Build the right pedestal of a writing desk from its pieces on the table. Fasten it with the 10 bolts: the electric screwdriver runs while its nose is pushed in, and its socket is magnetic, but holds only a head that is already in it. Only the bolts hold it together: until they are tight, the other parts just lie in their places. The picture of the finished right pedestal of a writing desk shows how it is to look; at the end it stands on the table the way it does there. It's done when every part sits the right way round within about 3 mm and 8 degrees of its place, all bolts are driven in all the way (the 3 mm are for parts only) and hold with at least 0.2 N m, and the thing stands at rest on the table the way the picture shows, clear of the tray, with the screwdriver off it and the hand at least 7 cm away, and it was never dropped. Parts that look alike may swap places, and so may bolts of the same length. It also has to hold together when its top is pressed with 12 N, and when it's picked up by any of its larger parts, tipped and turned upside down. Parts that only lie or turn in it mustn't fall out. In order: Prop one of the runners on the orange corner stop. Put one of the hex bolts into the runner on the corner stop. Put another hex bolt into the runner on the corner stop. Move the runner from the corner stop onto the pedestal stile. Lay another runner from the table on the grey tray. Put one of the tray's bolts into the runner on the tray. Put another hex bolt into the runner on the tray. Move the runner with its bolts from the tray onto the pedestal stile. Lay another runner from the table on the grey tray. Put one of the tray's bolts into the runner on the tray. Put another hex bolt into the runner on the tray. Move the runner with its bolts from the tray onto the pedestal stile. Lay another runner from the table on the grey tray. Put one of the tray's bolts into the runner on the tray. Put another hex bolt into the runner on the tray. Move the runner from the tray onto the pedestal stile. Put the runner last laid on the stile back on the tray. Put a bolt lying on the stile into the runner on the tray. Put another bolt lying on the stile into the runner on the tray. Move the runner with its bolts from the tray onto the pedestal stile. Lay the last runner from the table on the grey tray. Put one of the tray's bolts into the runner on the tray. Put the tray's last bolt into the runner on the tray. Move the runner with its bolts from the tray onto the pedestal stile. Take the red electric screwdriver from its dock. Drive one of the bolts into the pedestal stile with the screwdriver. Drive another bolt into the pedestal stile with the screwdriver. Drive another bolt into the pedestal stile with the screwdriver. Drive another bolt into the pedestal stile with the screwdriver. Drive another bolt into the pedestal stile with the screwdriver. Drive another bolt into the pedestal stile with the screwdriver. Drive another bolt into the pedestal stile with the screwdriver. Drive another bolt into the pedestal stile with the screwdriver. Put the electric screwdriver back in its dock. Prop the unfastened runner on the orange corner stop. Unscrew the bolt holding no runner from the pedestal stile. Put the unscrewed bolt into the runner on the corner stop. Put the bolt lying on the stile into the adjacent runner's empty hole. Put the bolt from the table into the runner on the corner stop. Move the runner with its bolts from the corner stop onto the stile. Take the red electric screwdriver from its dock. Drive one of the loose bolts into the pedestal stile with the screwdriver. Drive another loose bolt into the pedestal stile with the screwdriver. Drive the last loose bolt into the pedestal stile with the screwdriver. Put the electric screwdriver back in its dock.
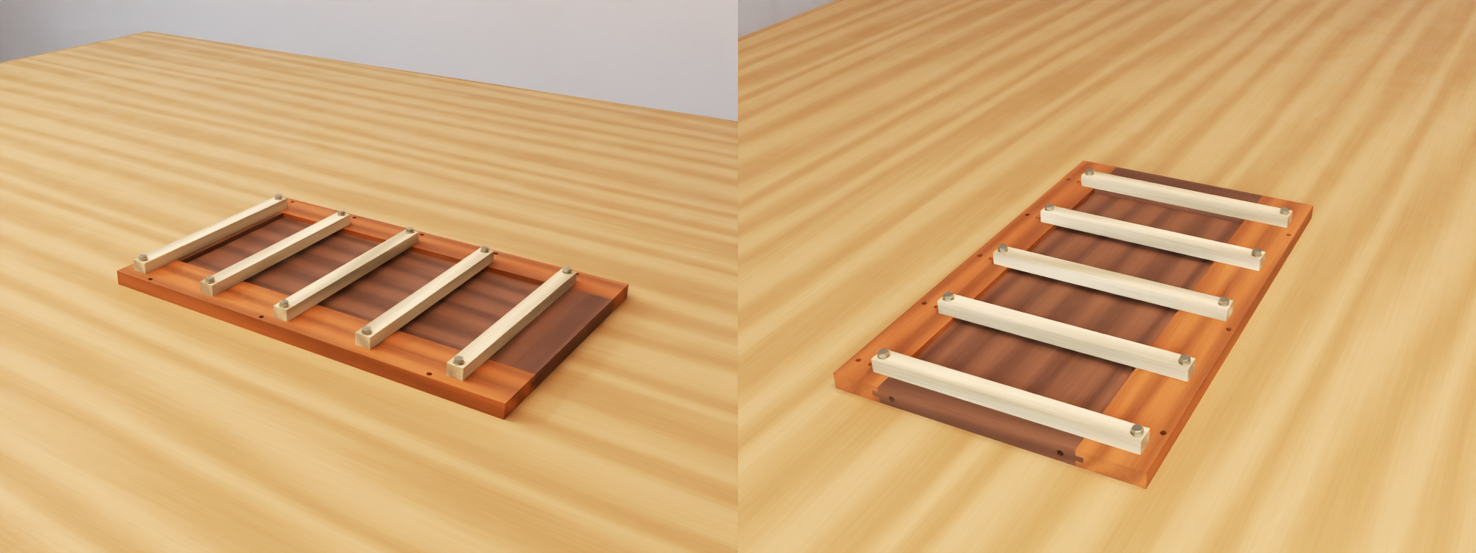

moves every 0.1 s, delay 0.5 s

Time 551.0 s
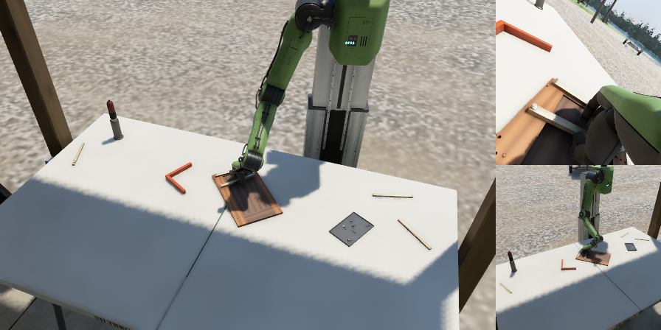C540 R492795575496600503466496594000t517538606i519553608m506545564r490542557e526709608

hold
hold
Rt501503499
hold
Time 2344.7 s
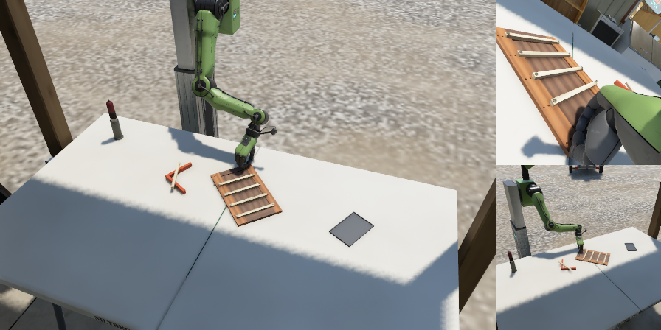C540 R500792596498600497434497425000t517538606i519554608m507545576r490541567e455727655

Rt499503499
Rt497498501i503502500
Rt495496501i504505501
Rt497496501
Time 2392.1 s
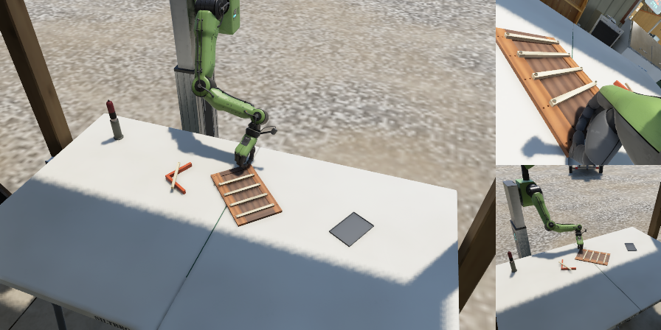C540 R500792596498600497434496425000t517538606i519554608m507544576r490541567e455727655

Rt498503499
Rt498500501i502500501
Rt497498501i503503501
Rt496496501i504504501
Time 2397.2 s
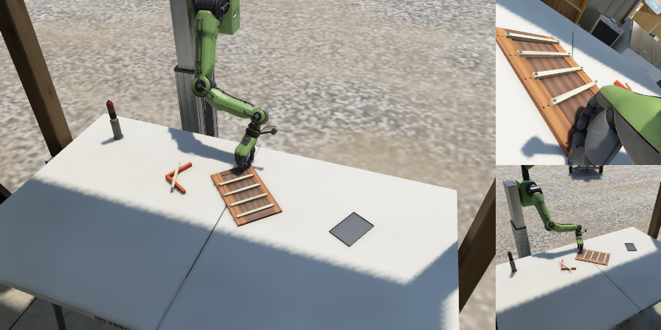C540 R500792596498600497434496425003t517534606i519559607m507544576r490541567e455727655

hold
hold
hold
hold
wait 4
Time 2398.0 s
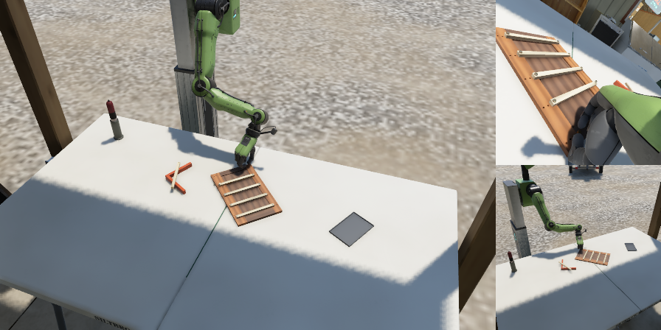C540 R500792596498600497434496425004t517534606i518561607m506543574r490540566e455727655

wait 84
Rt500503501i500497501
Rt500504501i500496501
Ri500495500
Ri501494500
Rt500497499i501494499
Rt500498499i500499499
Rt500501498i500499498m500500499r500500499
Rm500500497r500500497
Ri500498499
Rm500500497r500500497
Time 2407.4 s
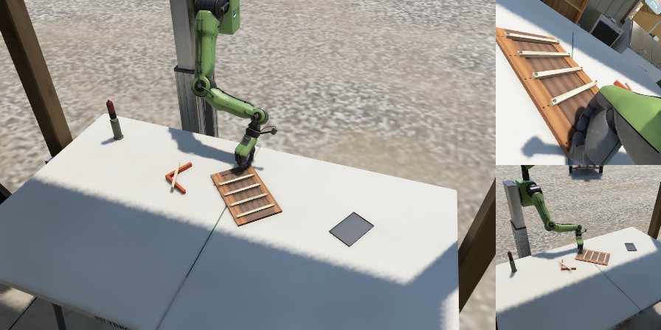C540 R500792596498600497434496425000t517537607i519555609m506543574r490540566e455727655

Rm500500497r500501497
hold
hold
hold
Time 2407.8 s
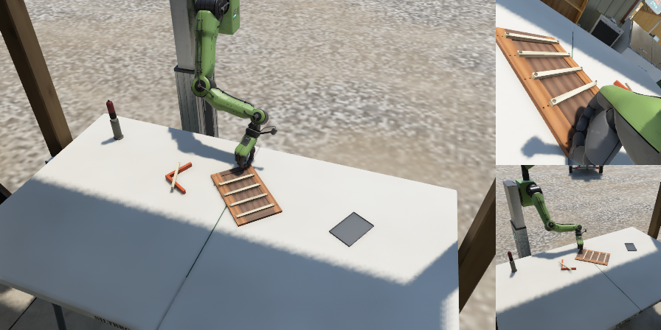C540 R500792596498600497434496425000t517536605i519554607m506543572r490540564e455727655

hold
hold
hold
hold
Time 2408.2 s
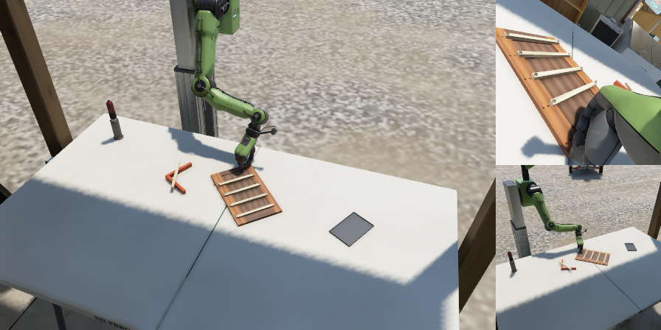C540 R500792596498600497434497425000t517537605i519554607m506543568r490541561e455727655

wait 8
Rt500503499i500497499
Rt500500499i500502499m500500502r500500502
Rt500497500i500505500m500500503
Rm500500503r500500503
Rm500500503r500500503
Rt501499500
Rm500501502r500500502
Rt501501500i500499500
Rt500502500i500496500m500500502r500500501
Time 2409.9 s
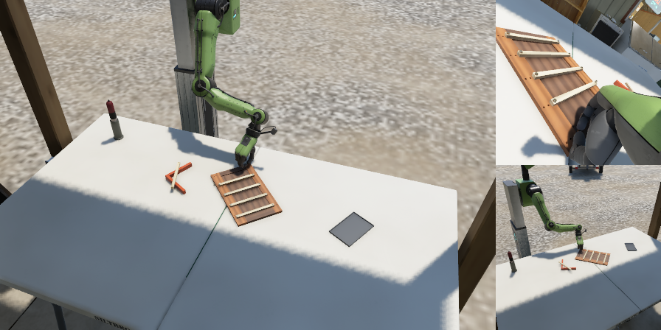C540 R500792596498600497434497425001t517535605i519558607m506543571r490541563e455728655

Rt500504499i500494499r500500501
Rt500505499i500493499m500500501
Ri501495499
Rt499503500m500501501r500500501
Rt498503499
Ri502497499
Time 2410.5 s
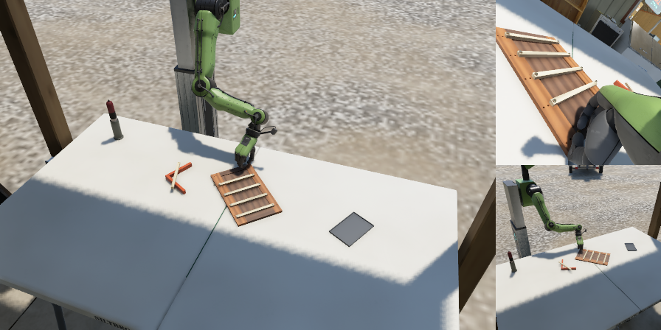C540 R500792596498600497434496425000t518535605i519557607m506544574r490541566e455727655

Rt498503499
Rt498504499i502496499
Rt498504499
Ri501496498
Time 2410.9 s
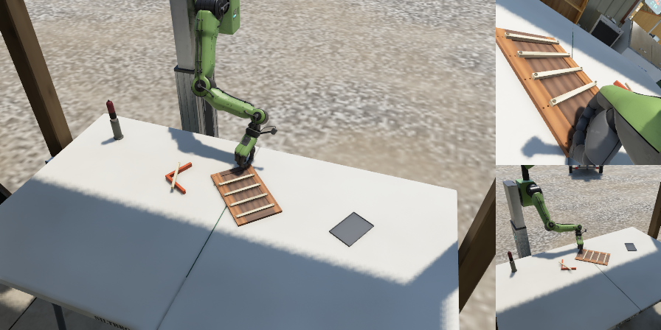C540 R500792596498600497434496425000t517537605i519554607m506544575r490541567e455727655

Rt499504499
Rt497499501i502501500
Rt496497500i503503500
Ri503504500
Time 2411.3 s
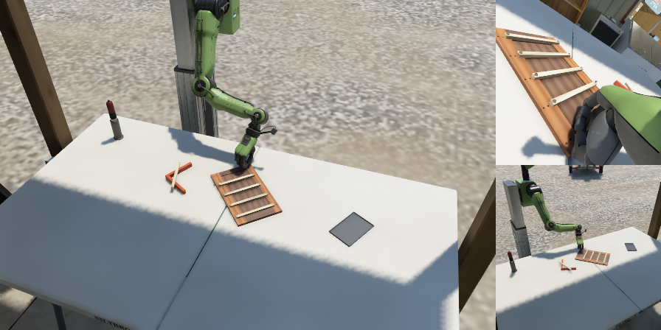C540 R500792596498600497434496425000t514539605i522553607m506544576r490541567e455727655

Rt501497500i500504500
Rt506497500i496504500
Rt508497500i493504500
Rt507498500i494501500
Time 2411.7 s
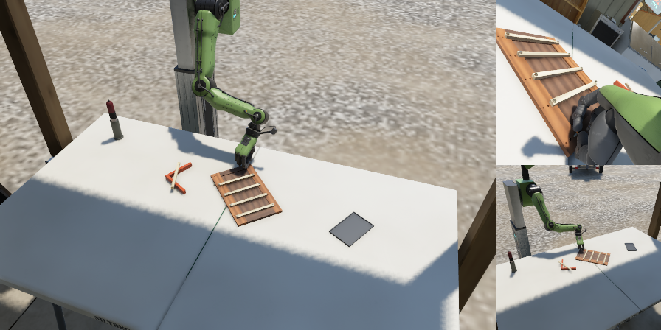C540 R500792596498600497434496425000t511540605i524552607m506544576r490541567e455727655

Rt504500500i497498500
Rt501503500i499495500
Rt500505499i500494499
Ri500495499
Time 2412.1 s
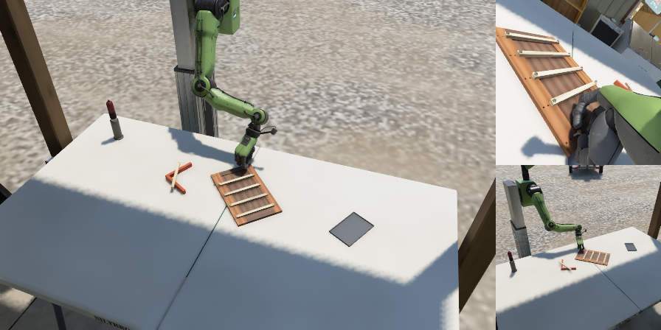C540 R500792596498600497434496425000t513535605i524557607m506544576r490541567e455727655

Rt499503499
Ri501497499
Rt498503499
Rt498503499i502496498
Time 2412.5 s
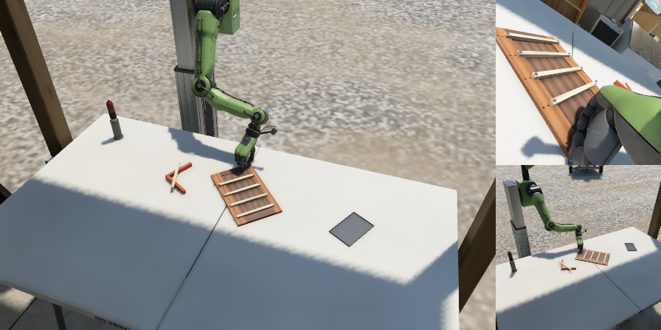C540 R500792596498600497434496425000t518536605i519555607m506544576r490541567e455727655

Rt497503499i502496498
Rt498504499
Rt498504499i501496499
Ri501496499
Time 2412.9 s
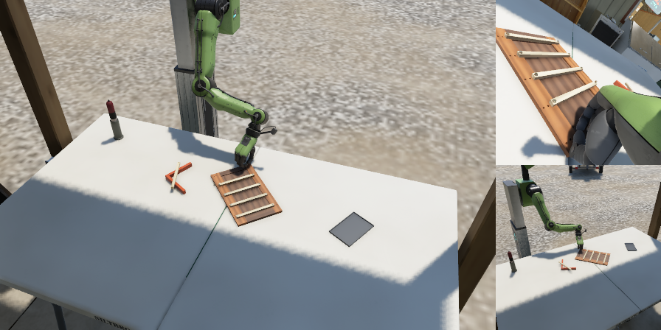C540 R500792596498600497434496425000t517538605i519554607m506544576r490541567e455727655

Rt498500500i503499500
Rt496498500i504502500
Rt496497500i503504500
Rt499497500i501504500
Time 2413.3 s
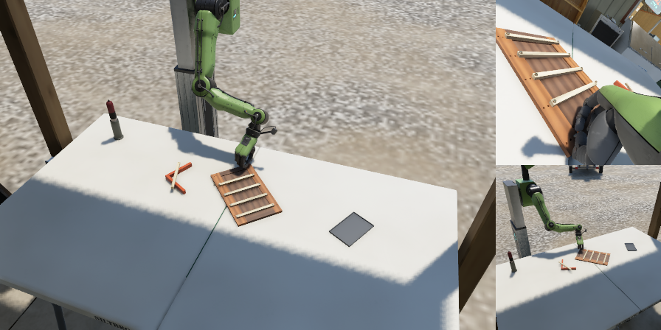C540 R500792596498600497434496425000t514539605i522553607m506544576r490541567e455727655

Rt504497500i497504500
Rt508497500i494504500
Rt508498500i493503500
Rt505500500i495500500
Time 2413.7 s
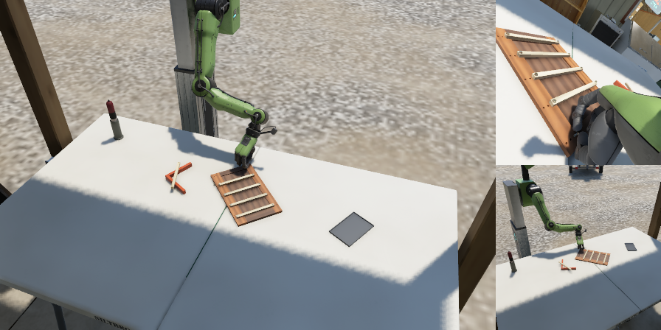C540 R500792596498600497434496425000t510538605i526553607m506544576r490541567e455728655

Rt502502500i498496500
Rt500504499i500493499
Rt500505500i501493499
hold
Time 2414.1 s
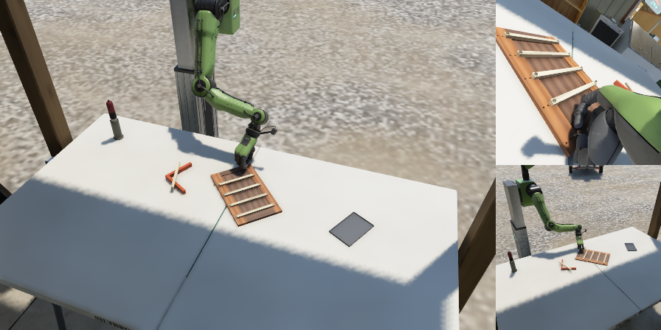C540 R500792596498600497434496425002t515535604i522558607m506544576r490541567e455727655

Rt499503500
Rt498503499i501497498
Ri502496498
Rt497503499
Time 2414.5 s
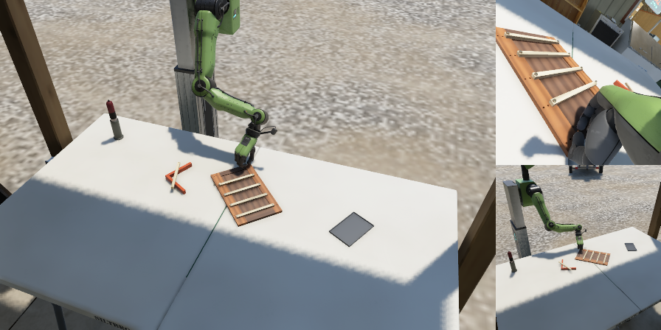C540 R500792596498600497434496425000t518537604i519555607m506544576r490541567e455727655

Rt497504499i502496499
Ri502496499
hold
Rt498501500i501499500
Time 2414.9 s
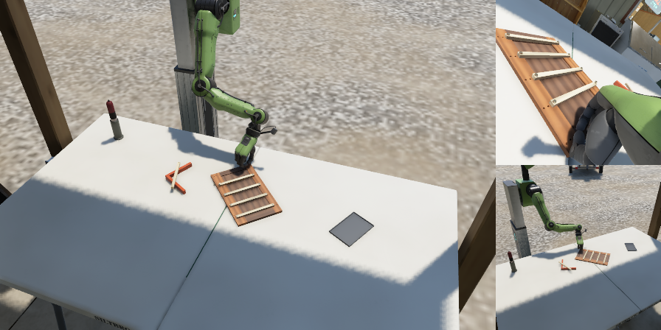C540 R500792596498600497434496425000t517538605i519554607m506544576r490541567e455727655

Rt497498500i502501500
Rt496497500i504504500
Rt498497500i503504500
Rt502497500i499504500
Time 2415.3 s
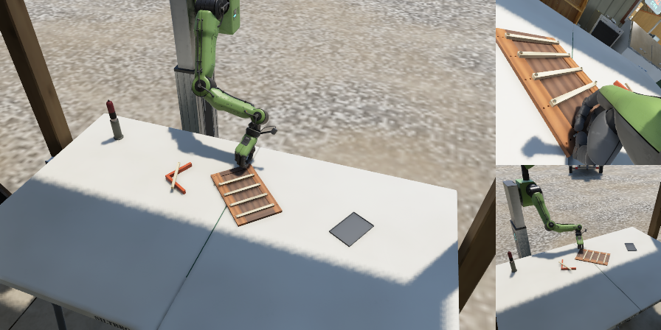C540 R500792596498600497434496425000t513539605i523552607m506544576r490541567e455727655

Rt506497500i494504500
Rt508497500i492503500
Rt506499500i494501500
Rt504501500i498497500
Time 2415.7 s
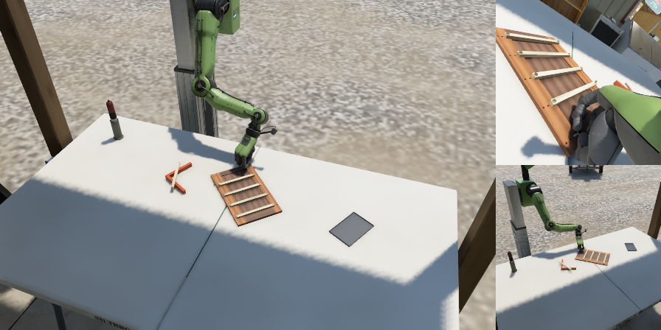C540 R500792596498600497434496425000t509538605i526554607m506544576r490541567e455728655

Rt501504499i500494499
Rt501505499i501493499
Rt500504500
Rt499503500
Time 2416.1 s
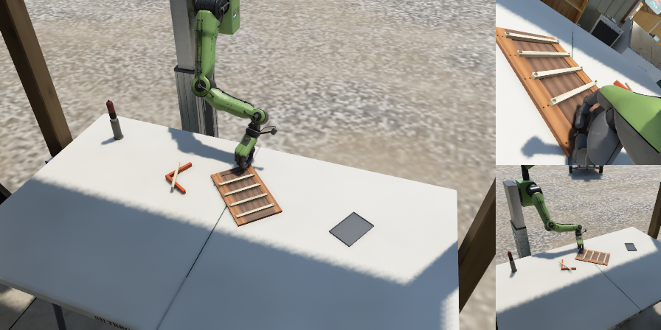C540 R500792596498600497434496425002t516534605i520559607m506544576r490541567e455727655

hold
Rt498503499i501497498
Rt498503499i502496498
Rt498503499
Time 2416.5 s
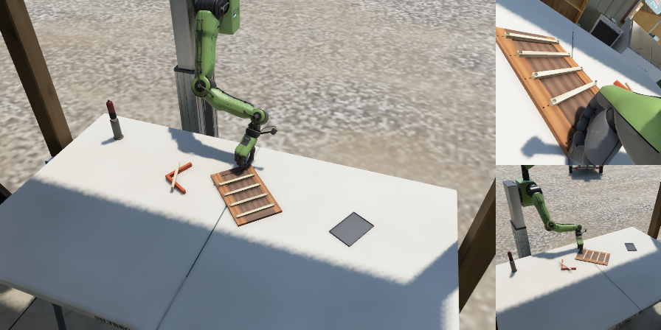C540 R500792596498600497434496425000t518537604i519554607m506544576r490541567e455727655

Rt498503499i502496499
hold
Rt499504499
Rt497499500i501501500
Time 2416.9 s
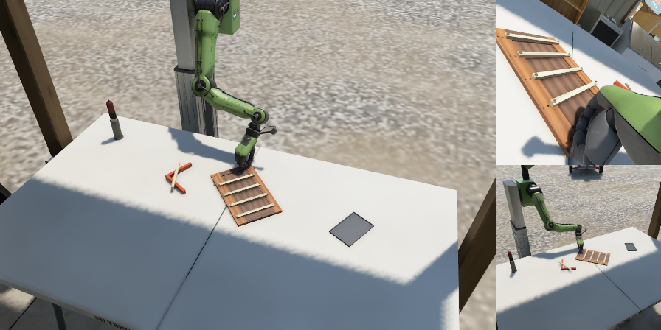C540 R500792596498600497434496425000t517538605i519554607m506544576r490541567e455727655

Rt496497500i503504500
Ri503505500
Rt500497500i501504500
Rt504498500i497504500
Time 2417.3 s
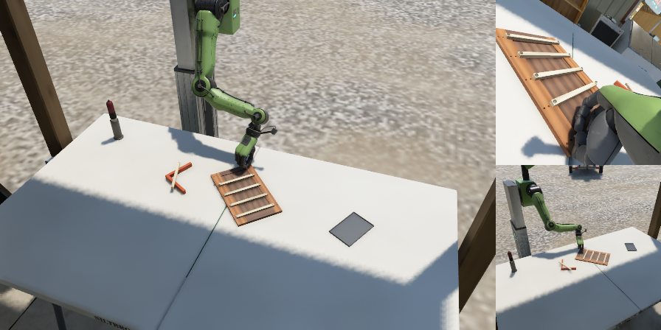C540 R500792596498600497434496425000t514539605i522552607m506544576r490541567e455727655

Rt506498500i494503500
Rt506499500i494502500
Rt504500500i497498500
Rt502502500i500495500
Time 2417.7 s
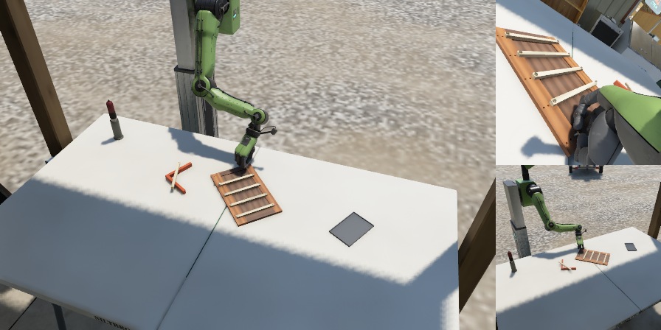C540 R499792596498600497434496425000t511536605i525556606m506544576r490541567e455727655

Rt501505499i501493499
Rt500505499i501494499
Rt499503499
hold
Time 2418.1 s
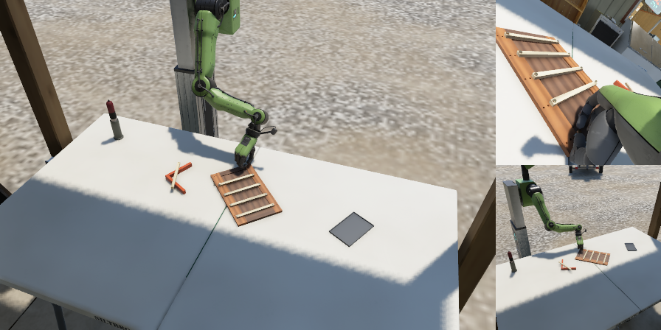C540 R500792596498600497434496425002t517534605i519559606m506544576r490541567e455727655

Rt499502499
hold
hold
hold
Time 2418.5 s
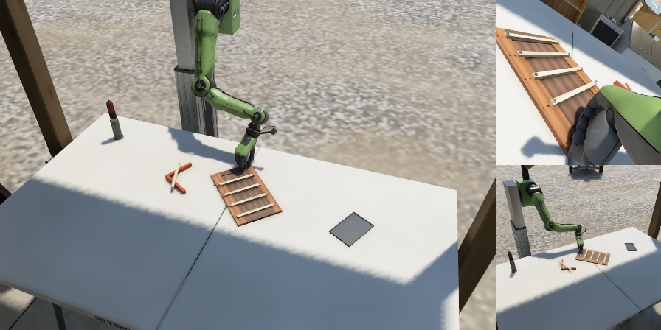C540 R500792596498600497434496425000t518537605i519554607m506544576r490541567e455727655

Rt499502500
hold
Rt499499501i501500500
Rt499498500i501503500
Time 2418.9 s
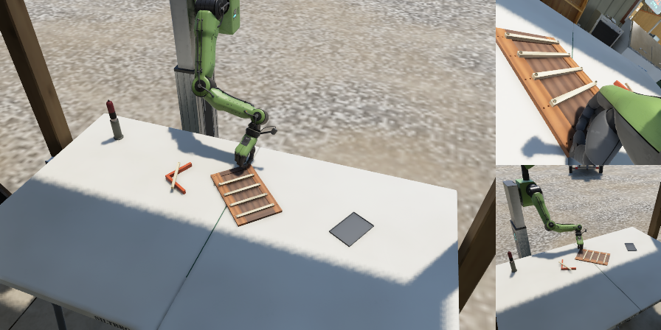C540 R500792596498600497434496425000t517538604i519554607m506544576r490541567e455727655

Rt499497500i501505500
Rt500497500
Rt501498500i499502500
Rt502499500
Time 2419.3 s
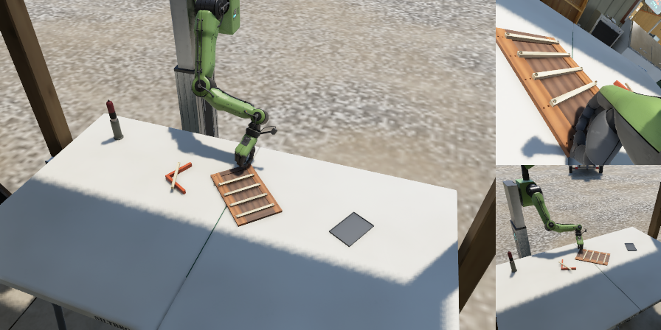C540 R500792596498600497434496425000t517538605i519554607m506544576r490541567e455727655

Rt502499500i498500500
Rt502500500i499499500
Rt501502500i500497500
Rt500504499i500494499
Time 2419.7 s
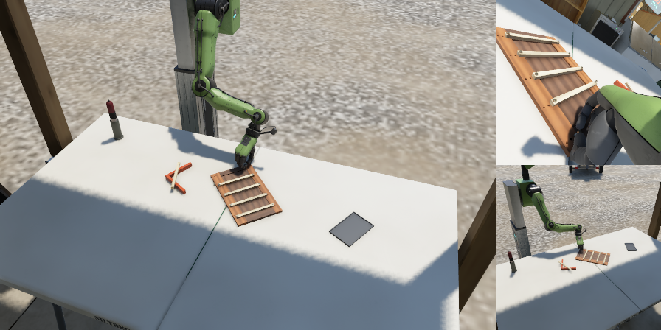C540 R500792596498600497434497425002t516535605i521558607m506544576r490541567e455728655

Rt500505499i501493499
Rt499504499
hold
hold
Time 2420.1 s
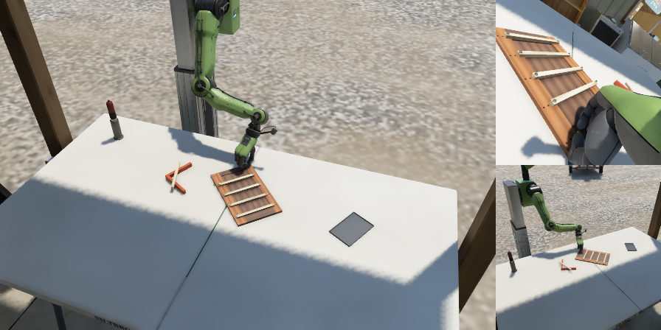C540 R500792596498600497434496425002t518534605i519558607m506544576r490541567e455727655

hold
hold
hold
hold
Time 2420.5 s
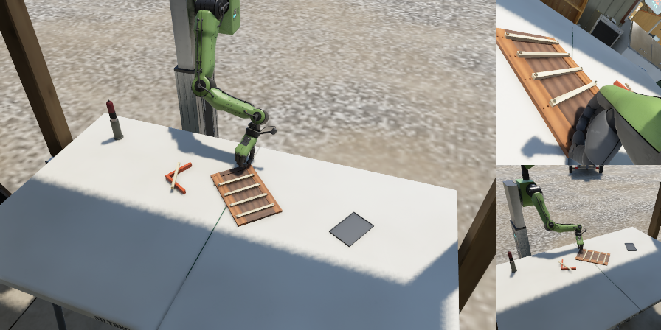C540 R500792596498600497434496425000t518537605i519553607m506544576r490541567e455727655

hold
hold
Rt500501500i500499499
Rt500498500i500503500
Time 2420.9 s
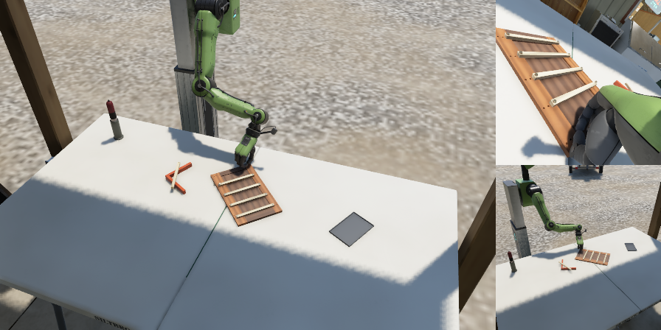C540 R500792596498600497434496425000t517538605i519553607m506544576r490541567e455727655

Rt500497500i500505500
Rt500496500i500505500
hold
hold
hold
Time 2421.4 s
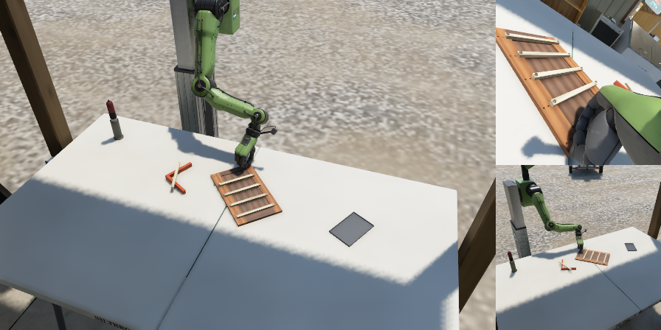C540 R500792596498600497434496425000t517538605i519554607m506544576r490541567e455727655

hold
Rt500500501m500500499r500500499
Rt500500502i499502501m500499499r500499499
hold
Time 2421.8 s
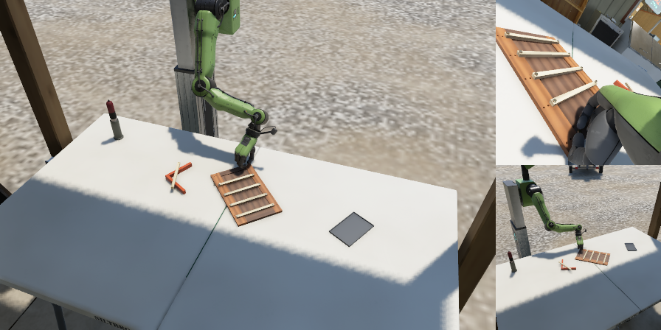C540 R500792596498600497434497425003t517534604i519559607m506544576r490541567e455728655

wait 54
Rt500501500i499499500
Rt500505500i500495500
hold
Ri501495500
Rt500497500i500495500
Ri500499499
Rt500500498i500499498m500500498r500500498
Rm500500497r500500497
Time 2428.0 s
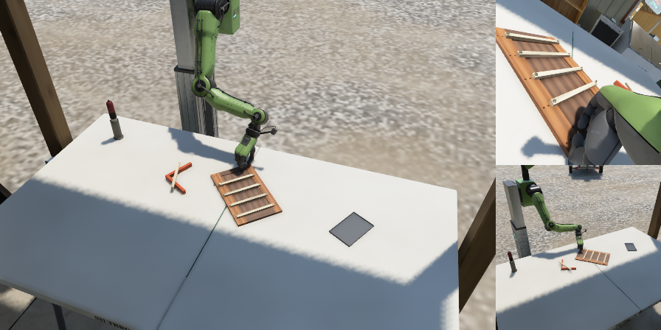C540 R500792596498600497434496425000t517536607i518558608m506543575r490540566e455727655

Ri500498499m500500497r500500497
Ri500498500m500500497r500500497
Rm500500497
Rr500501498
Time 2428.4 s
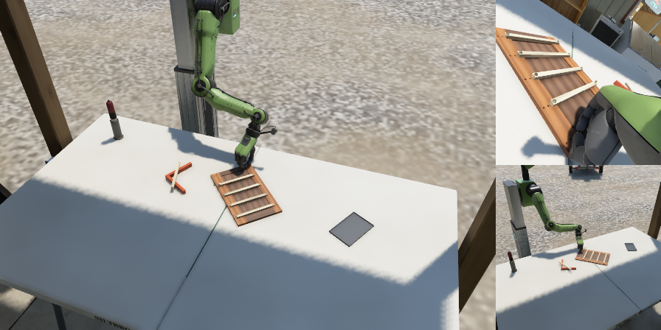C540 R499792596498600497434496425000t517535607i519555608m506543575r490540566e455727655

Rm500500498
hold
hold
hold
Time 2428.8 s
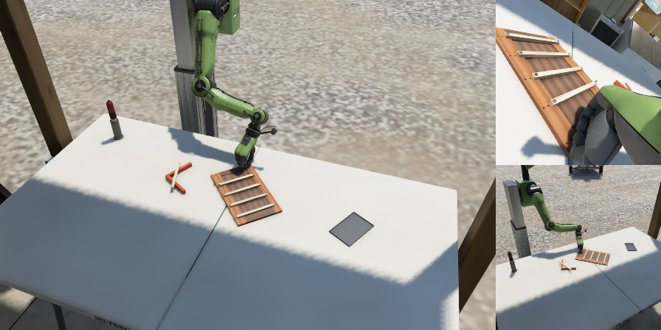C540 R500792596498600497434496425000t517536605i519554607m506543571r490540562e455727655

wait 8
Rt500501499i500500499m500500501r500500501
Rt500498500i500504500m500500503r500500502
Ri500505500r500500503
Rm500500503r500500503
Rt501499500m500500502
Rt501499500m500500502r500500502
Rt501500500i500499500m500501502
Rt501501500i500497500r500500502
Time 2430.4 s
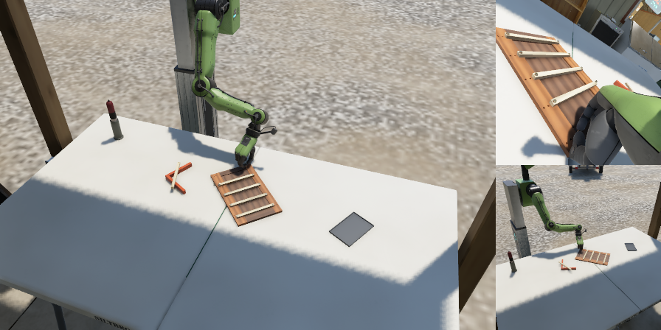C540 R500792596498600497434497425000t517536605i519556607m507543570r490541562e455728655

Rt500503499i500494499
Rt500505499i501493499m500500501
Rt499504499
hold
Rt498503499m500500501r500500501
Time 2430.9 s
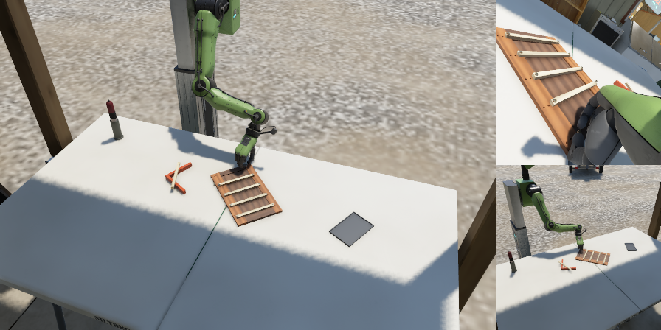C540 R500792596498600497434496425002t518535605i519558607m507544574r490541566e455727655

Ri501497499
Rt498503499i502497499
Rt498504499i502496499
Rt498504499
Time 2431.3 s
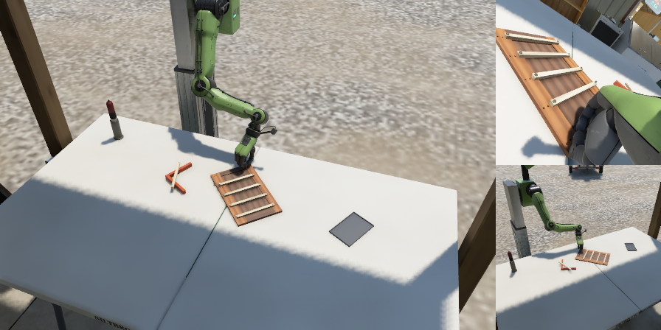C540 R500792596498600497434496425000t518537605i520554607m507544575r490541567e455727655

Rt498504499i501496499
hold
Rt497500501i502500500
Rt496497501i503503500
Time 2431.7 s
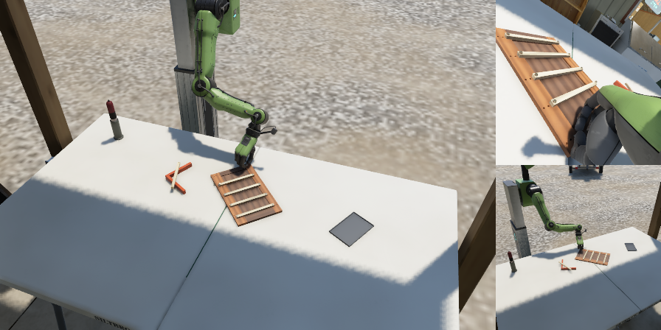C540 R500792596498600497434496425000t515538605i522553607m507544575r490541568e455727655

Ri503504500
Rt499497500i501504500
Rt504497499i497504500
Rt508497499i494504500
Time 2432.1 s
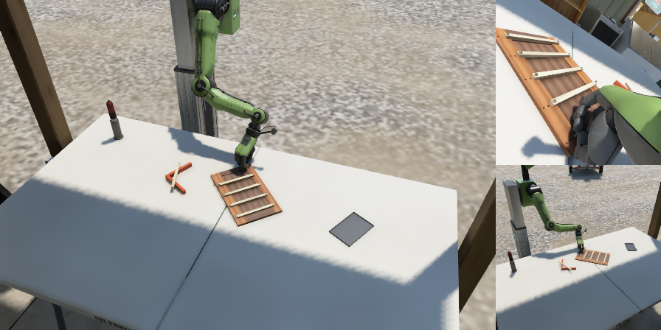C540 R500792596498600497434496425000t512540604i524551607m507544575r490541568e455727655

Rt508498500i493503500
Rt505500500i495500500
Rt502502500i498496500
Rt501504499i501493499
